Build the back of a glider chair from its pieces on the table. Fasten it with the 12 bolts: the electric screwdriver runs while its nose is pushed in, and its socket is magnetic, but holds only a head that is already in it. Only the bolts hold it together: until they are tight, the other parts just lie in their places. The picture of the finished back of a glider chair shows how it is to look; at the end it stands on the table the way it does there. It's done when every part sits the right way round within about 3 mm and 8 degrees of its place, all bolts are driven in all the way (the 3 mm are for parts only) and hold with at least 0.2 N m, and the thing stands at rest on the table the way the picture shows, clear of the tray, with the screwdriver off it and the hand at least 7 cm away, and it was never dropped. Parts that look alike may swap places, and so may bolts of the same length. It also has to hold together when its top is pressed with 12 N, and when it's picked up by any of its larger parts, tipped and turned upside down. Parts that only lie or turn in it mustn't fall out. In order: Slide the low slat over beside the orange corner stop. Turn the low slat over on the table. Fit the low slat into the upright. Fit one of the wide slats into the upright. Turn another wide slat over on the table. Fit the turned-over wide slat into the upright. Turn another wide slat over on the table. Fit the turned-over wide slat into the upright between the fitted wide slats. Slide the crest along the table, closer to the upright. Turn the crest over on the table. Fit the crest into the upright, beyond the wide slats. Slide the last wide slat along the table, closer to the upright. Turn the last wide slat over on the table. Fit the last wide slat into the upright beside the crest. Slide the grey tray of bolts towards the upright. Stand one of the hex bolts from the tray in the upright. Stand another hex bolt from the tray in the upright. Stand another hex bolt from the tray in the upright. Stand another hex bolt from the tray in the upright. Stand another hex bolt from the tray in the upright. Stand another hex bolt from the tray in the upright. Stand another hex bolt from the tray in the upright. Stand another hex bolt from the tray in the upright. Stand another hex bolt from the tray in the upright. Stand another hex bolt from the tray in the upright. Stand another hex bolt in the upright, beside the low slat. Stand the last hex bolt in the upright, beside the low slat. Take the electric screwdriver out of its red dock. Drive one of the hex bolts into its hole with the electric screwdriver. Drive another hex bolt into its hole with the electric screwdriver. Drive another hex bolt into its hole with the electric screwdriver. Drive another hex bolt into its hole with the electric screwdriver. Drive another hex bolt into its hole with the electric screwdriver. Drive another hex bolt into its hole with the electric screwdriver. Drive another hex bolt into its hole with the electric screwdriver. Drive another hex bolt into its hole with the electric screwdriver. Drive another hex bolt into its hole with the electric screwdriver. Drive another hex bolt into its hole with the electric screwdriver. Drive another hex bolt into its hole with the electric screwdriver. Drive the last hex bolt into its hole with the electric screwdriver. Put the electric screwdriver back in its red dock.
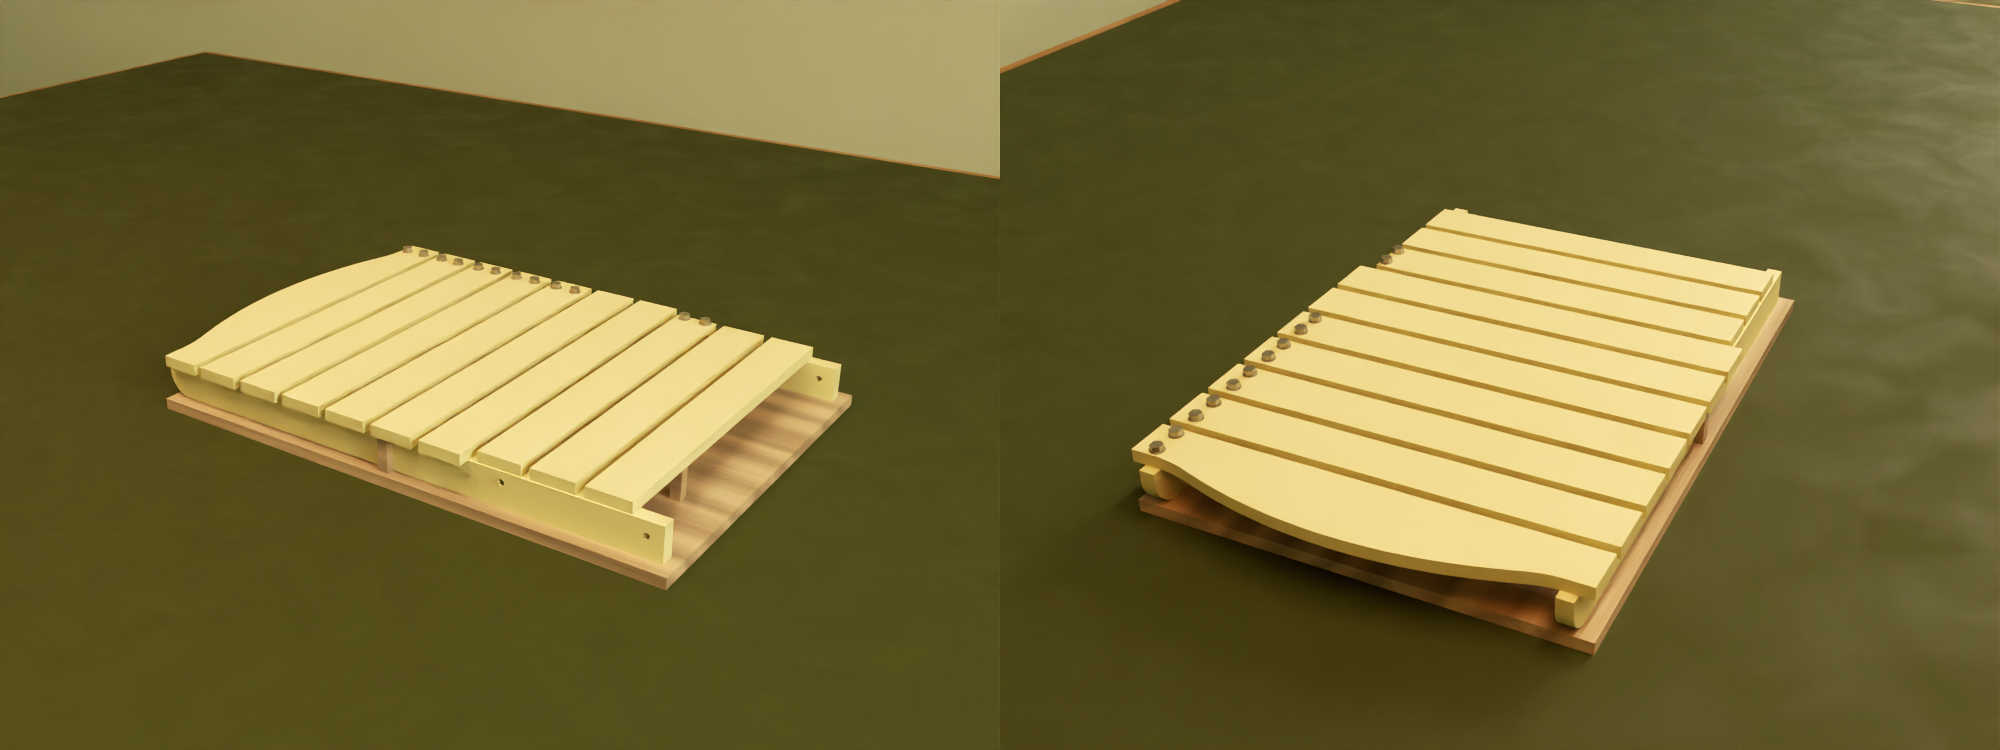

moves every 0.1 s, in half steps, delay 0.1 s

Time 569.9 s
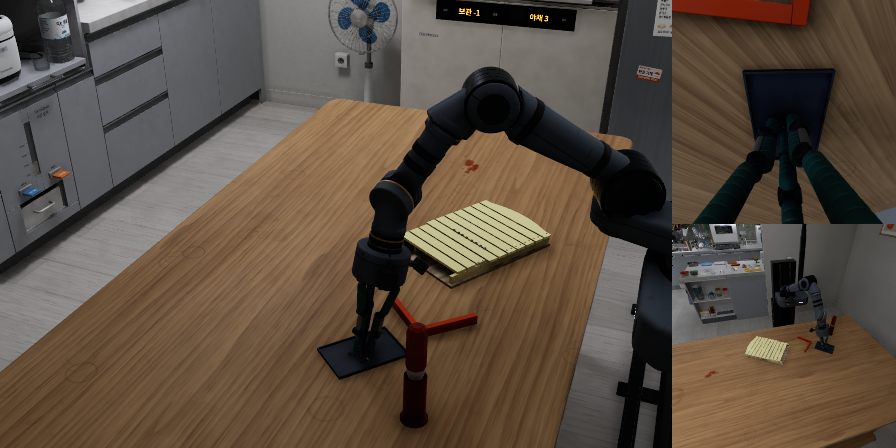C530 R511733546480597484592512463014e564616556

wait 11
R500502500
hold
hold
hold
hold
hold
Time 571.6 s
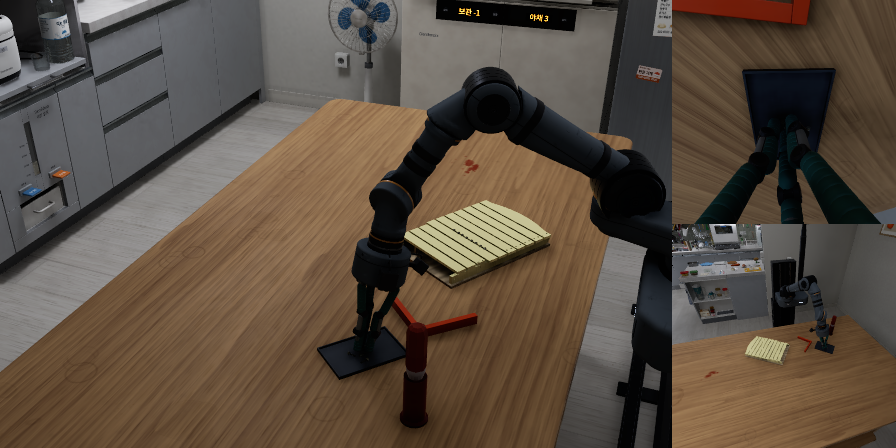C530 R511733546480597484592513463010e564616556

hold
R500498500
R501490501
R501478504500502500500
R507466513501506499500
R513454529500514497500
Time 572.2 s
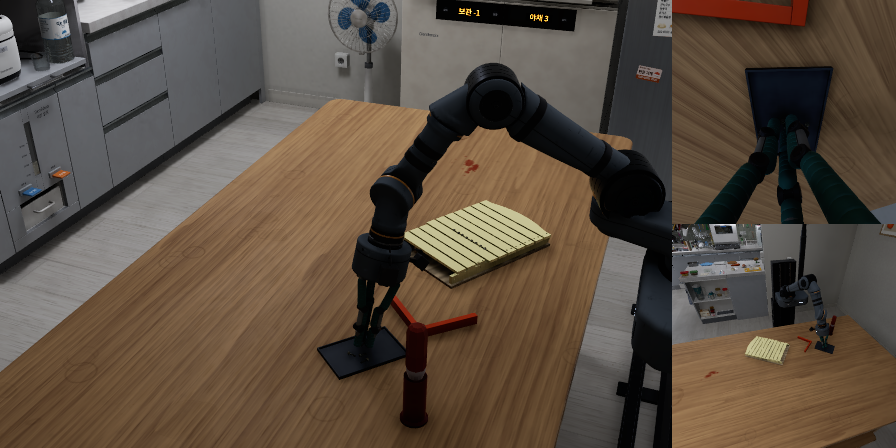C530 R512730547480597484592513462010e565614556

R521450546502522496500
R529456563503528494500
R535470572503532494500
R539488579503536494500
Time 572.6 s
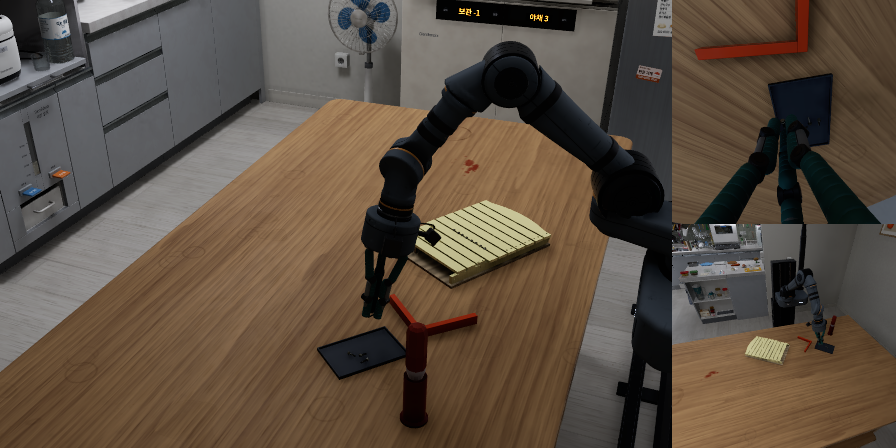C530 R517720557480597489584511447010e571606559

R539498582502538493500
R536502582502538493500
R535500580502536493500
R539498582502536493500
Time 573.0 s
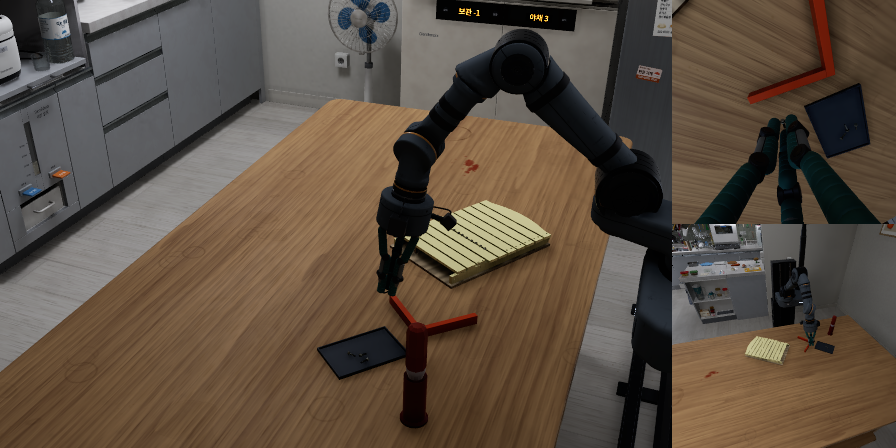C530 R525719575482598495567508426010e576603567

R542500582502538493500
R542502579502538493500
R540504578502536493500
R540502580502536493500
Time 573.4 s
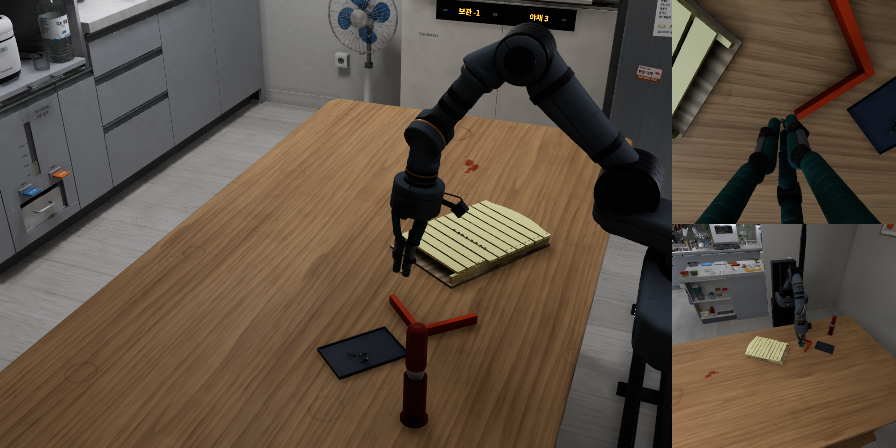C530 R533719592486599500544506410010e580603574

R540502583499536493500
R537502583499538493500
R536504582499538493500
R537504580500536494500
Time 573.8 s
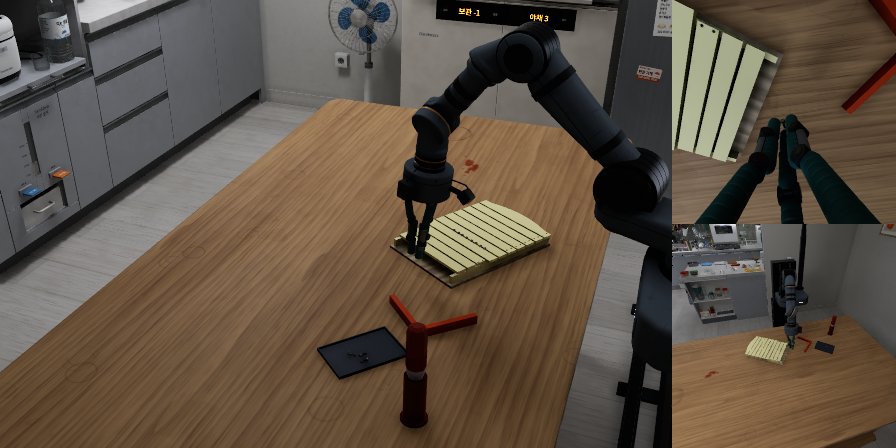C530 R542719610492600502517503402010e583605584

R537502580500536494500
R539502579497538494500
R540502580497538494500
R540502580499536496500
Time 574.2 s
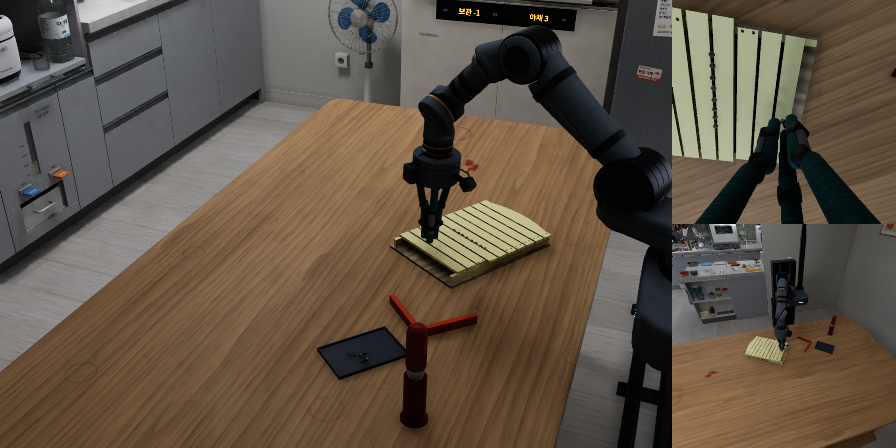C530 R550720627497600501489501401010e586609594

R537504577499534496500
R535510572496534496500
R527514560497530497500
R520512544499520499500
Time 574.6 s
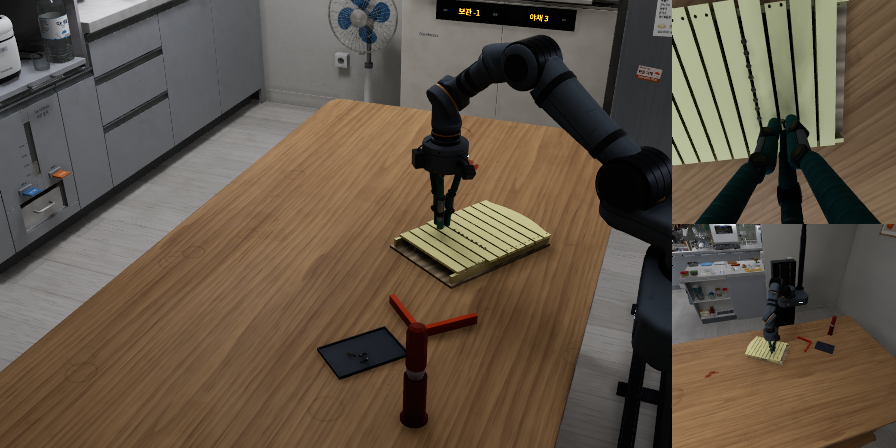C530 R558721643500600498464499407010e590616604

R512506524500510500500
R505502511
hold
hold
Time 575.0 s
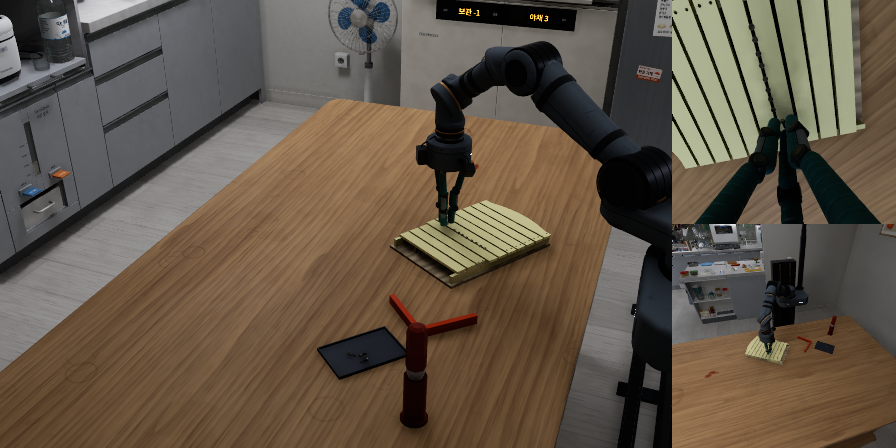C530 R560723648500600498458498409010e592621609

hold
hold
R499500499500502500500
hold
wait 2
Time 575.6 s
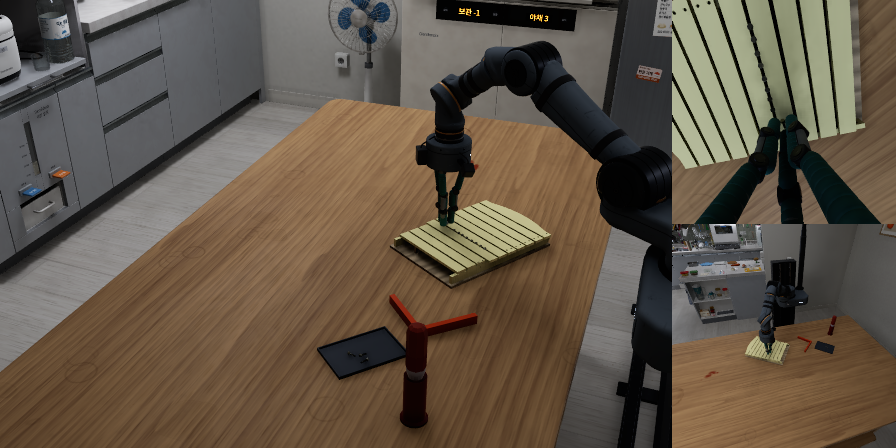C530 R560723648500600498457499410010e592621609

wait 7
R503502500
R506502503
R507504504
R508504506
R508506503500500497500
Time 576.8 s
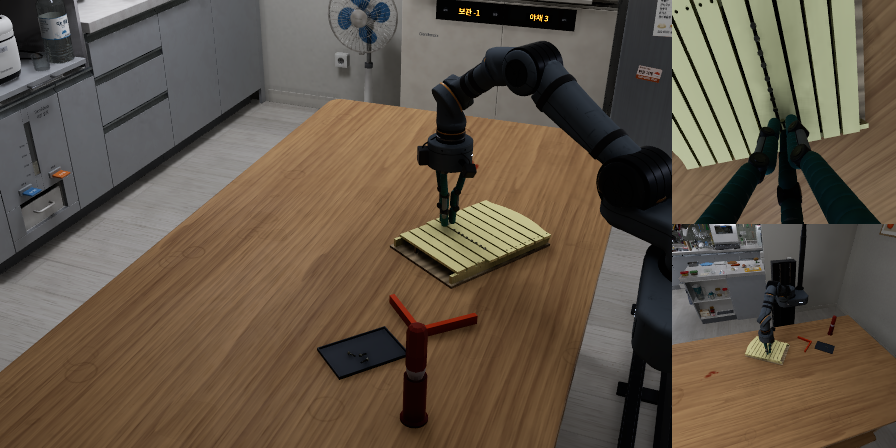C530 R561723649500600498457499410010e592621609

R506508503
R501508501
R501506501
R501506501
